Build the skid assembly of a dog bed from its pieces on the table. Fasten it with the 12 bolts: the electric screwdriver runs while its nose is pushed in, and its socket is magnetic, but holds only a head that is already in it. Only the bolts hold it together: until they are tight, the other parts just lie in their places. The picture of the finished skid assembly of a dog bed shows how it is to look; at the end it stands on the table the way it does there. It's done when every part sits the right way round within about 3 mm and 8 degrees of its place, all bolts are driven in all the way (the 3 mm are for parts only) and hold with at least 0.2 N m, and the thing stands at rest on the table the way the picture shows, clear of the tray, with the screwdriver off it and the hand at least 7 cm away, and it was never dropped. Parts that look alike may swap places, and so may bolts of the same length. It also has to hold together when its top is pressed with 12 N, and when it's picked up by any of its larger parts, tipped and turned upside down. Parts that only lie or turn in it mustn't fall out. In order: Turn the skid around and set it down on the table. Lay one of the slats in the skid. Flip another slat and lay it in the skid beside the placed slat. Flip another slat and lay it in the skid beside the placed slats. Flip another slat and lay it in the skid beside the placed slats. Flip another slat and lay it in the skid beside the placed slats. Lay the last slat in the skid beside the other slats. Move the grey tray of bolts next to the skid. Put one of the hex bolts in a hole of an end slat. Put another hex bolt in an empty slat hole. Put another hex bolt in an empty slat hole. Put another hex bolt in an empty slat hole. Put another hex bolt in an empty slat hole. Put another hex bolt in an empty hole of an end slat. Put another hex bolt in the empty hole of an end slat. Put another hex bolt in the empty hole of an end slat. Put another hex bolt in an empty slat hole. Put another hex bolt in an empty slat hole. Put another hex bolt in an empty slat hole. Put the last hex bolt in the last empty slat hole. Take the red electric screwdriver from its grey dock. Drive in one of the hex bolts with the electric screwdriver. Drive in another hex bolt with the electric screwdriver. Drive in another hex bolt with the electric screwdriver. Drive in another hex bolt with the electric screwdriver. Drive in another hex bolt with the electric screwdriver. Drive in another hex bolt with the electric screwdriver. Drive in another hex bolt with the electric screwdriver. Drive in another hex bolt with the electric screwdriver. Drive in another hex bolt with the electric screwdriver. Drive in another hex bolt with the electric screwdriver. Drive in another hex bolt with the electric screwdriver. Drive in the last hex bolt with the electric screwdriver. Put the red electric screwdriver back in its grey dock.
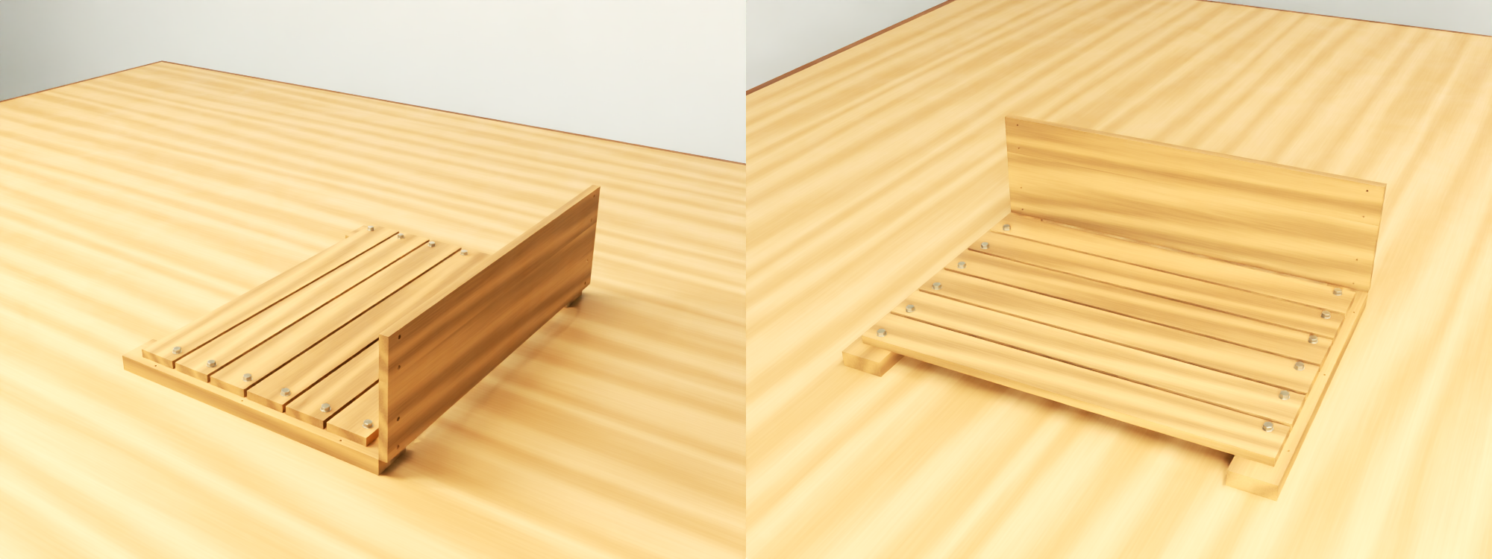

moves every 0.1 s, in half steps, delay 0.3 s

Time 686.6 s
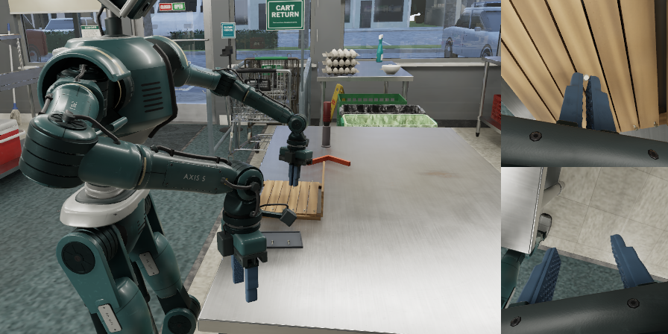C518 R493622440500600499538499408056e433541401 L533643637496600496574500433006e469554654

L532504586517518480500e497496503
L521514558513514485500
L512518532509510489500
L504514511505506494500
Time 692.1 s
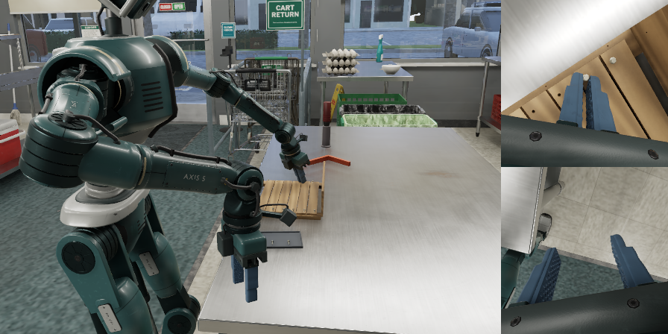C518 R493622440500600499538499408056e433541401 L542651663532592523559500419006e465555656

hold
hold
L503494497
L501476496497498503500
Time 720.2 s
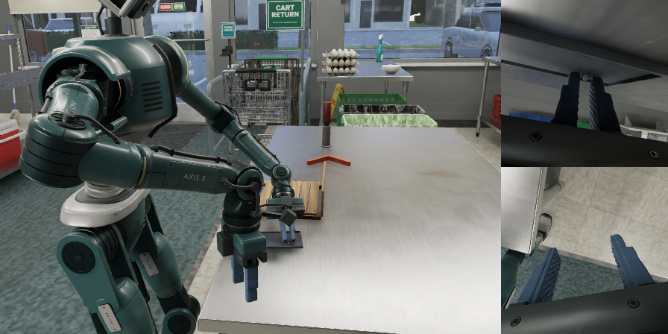C518 R493622440500600499538499408056e433541401 L522654549506560420600501508012e469583636

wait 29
L500500503
L499500504
hold
hold
L498500499500500500488
hold
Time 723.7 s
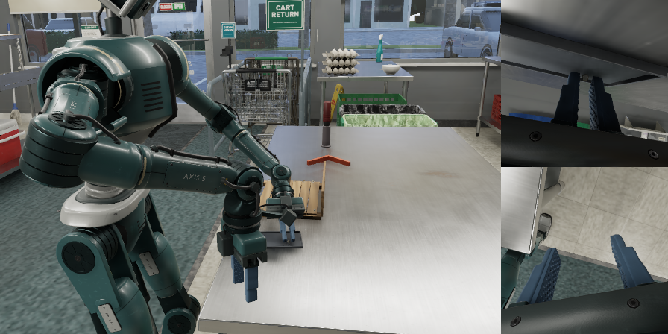C518 R493622440500600499538499408056e433541401 L522654550506561421600501508012e469583636

hold
hold
L502494501500502500500
L502476501504504501500
L502460513510508501500
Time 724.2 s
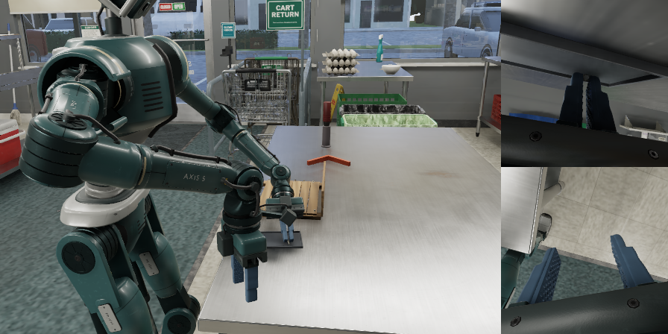C518 R493622440500600499538499408056e433541401 L522654550506560421600501508006e469583636

L505462544518516500500e522448527
L504474575524522500500
L504486596525524498500
L503494603525526498500
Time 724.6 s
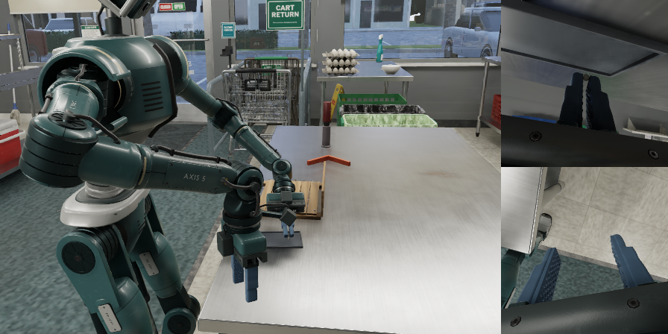C518 R493622440500600499538499408056e433541401 L522648552502565424600501503006e472576640

L507496606528526498500
L508498604528524495500
L506496600526524494500e501466517
L505496602526524494500
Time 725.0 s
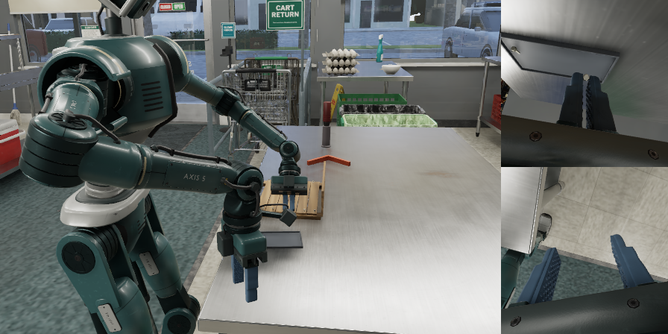C518 R493622440500600499538499408056e433541401 L523645573490579439599500484006e473567646

L503494603526524491500
L502494605526524491500
L502494602525524490500
L503496600526524488500
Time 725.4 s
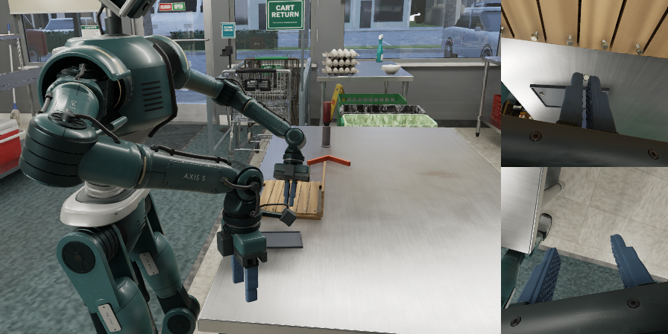C518 R493622440500600499538499408056e434541401 L524644596485590459594500466006e471560650

L505496602525526487500
L503496603523524486500
L502498605522524484500
L501500606522524484500e475474520
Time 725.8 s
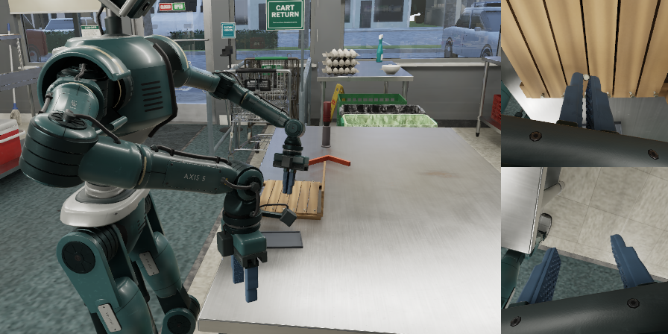C518 R493622440500600499538499408056e434541401 L525643619488597480586500449006e467555654

L502500605523524483500
L502498602521524481500
L500498601518524482500
L503502592517522480500
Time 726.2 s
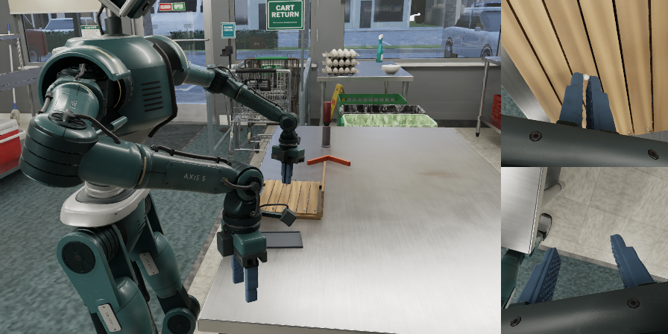C518 R493622440500600499538499408056e433541401 L525643642498600498575500434006e462550659

L505514565514518483500
L501522535509512489500
L501514514504506495500
L500504503501502498500
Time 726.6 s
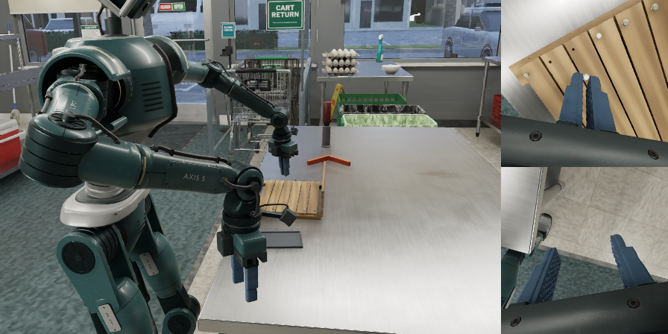C518 R493622440500600499538499408056e433541401 L526643663513599510562500422006e456548662

hold
hold
hold
hold
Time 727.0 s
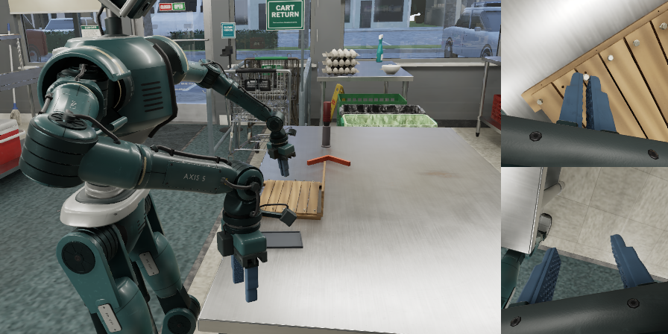C518 R493622440500600499538499408056e433541401 L526646666517598513559500419006e456548662

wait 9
L500506500
L500512500
L500514500
L498514499
L498514499
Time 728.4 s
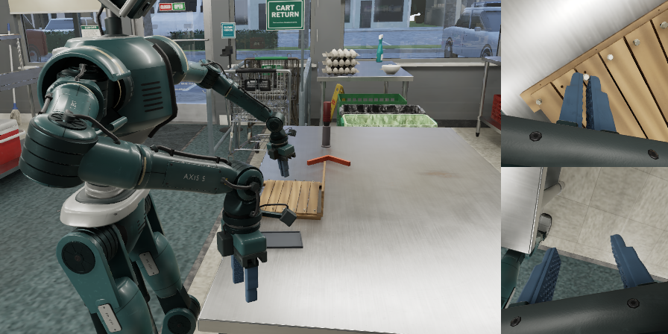C518 R493622440500600499538499408056e433541401 L526647666516598512559500419006e456549661

L499512502
L502508501
hold
L502506501
